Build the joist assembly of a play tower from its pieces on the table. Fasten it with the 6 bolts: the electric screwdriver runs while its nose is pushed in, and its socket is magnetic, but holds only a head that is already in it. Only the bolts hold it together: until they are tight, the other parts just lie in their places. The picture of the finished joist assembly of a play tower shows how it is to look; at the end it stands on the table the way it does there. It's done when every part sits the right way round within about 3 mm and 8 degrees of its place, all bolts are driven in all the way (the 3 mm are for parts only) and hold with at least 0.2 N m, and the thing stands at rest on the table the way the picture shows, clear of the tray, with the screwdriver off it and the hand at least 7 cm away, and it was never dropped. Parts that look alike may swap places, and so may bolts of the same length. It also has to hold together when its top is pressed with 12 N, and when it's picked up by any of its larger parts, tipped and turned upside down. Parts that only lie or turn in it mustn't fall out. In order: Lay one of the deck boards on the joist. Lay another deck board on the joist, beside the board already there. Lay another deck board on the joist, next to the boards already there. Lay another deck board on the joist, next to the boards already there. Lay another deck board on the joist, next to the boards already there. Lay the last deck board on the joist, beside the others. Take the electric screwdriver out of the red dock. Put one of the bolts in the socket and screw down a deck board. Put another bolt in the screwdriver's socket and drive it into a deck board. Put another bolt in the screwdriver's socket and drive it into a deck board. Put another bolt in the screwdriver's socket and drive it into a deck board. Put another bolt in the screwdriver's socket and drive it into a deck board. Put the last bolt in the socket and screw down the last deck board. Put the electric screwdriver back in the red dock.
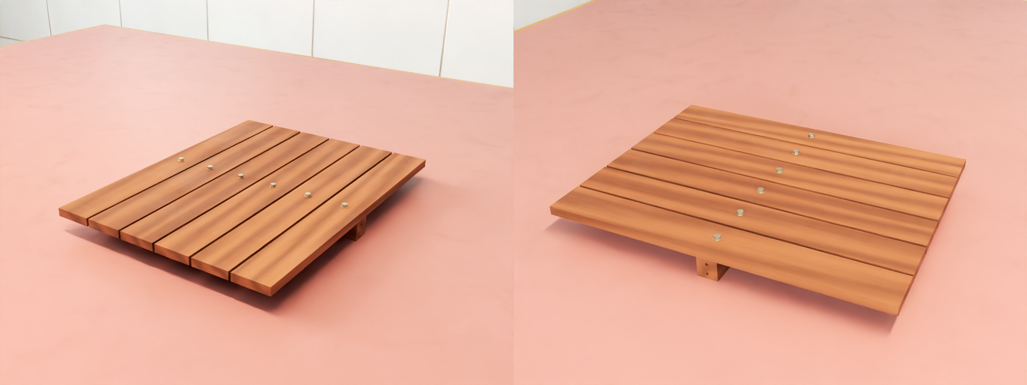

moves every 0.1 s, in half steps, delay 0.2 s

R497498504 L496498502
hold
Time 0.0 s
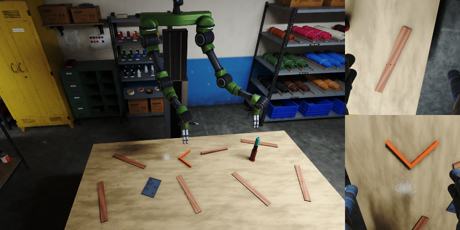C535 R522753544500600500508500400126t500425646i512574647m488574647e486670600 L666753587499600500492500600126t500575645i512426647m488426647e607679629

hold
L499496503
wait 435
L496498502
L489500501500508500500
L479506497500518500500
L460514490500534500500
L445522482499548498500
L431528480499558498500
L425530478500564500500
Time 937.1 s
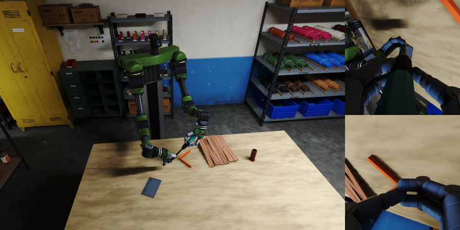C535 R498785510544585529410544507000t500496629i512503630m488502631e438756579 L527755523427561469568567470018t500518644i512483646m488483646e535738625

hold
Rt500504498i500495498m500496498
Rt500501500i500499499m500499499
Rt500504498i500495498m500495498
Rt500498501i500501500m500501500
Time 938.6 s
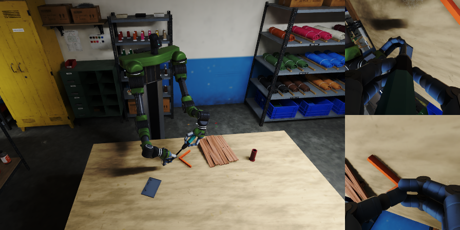C535 R498785510544585529410544507000t500497628i512504630m488503630e438756579 L527755523427561469568567470018t500518644i512483646m488483646e535738625

Rt500500501
Rt500501500
Ri500498499
Rt500504498i500494498m500495498
Rt500502499i500495499m500496499
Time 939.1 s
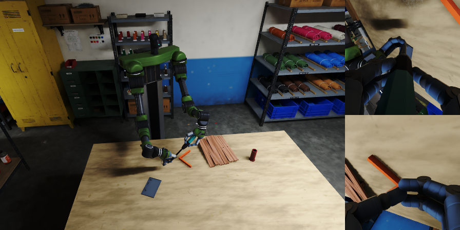C535 R498785510544585529410544507000t500497628i512504630m488504631e438756579 L527755523427561469568567470018t500518644i512483646m488483646e535738625

hold
Rt500498501i500501500m500501500
hold
hold
Rm500500499
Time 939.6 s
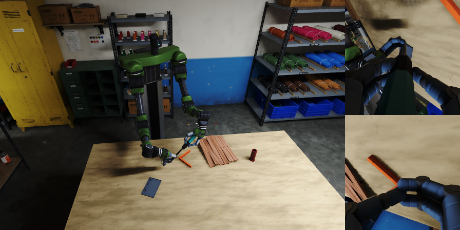C535 R498785510544585529410544507000t500496629i512504631m488504631e438756579 L527755523427561469568567470018t500518644i512483646m488483646e535738625

R497498499t500501499i500499499m500499499
R484502485498506505500t500502499i500498499
R469506468495514513500m500498499
R451512448492524524500t500507496i500493496m500493496
R438516434490532531500
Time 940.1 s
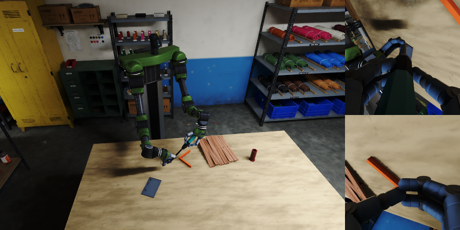C535 R495785507542587527409541509000t500496629i512504631m488504631e437755578 L527755523427561469568567470018t500518644i512483646m488483646e535738625

R428518424488536535500t500499501i500500499m500500499
R424518421488536535500t500498501i500501500m500501500
R422518420489536536500
R419516419487538537500t500505497i500494497m500494497
R419516419487538537500t500501499i500498499m500498499
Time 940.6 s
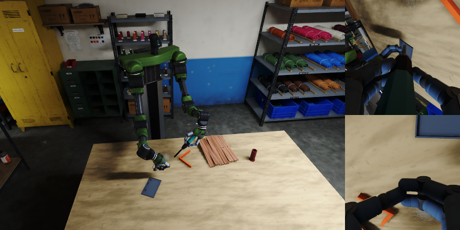C535 R480790491525596512407520530000t500496629i512504631m488504631e435752574 L527755523427561469568566470018t500518644i512483646m488483646e535738625

R421516423486536536500t500505498i500495498m500495498
R436512435490530529500t500499501i500501500m500501500
R454508455491522522500
R475502476495512513500t500498501
Rt500505497i500494497m500495497
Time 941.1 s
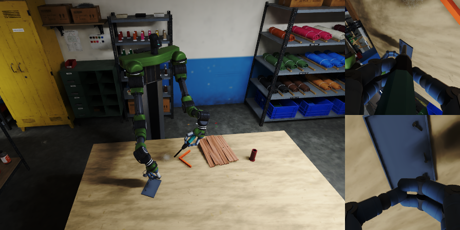C535 R465794476505600502414503550000t500497629i512504631m488503631e434748569 L527755523427561469568566470018t500518644i512483646m488483646e535739625

Rt500501500i500498499m500499499
R501496502498500501500t500504498i500495498m500495498
Rt500498501i500501500m500501500
hold
hold
